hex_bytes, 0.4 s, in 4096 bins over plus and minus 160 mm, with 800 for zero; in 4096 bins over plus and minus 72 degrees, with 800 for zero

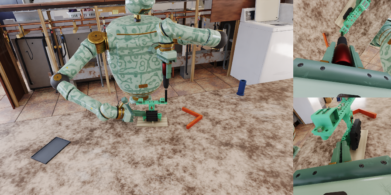R -46 582 857, 87 33 36, 38 0 -92, 3. L 78 360 858, 0 100 -2, -39 1 92, 36. Base. Camera 1392, -2 49 87, 100 5 0

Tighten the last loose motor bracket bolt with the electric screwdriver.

800800800800800800F1081A80069B800800800FFF800800800
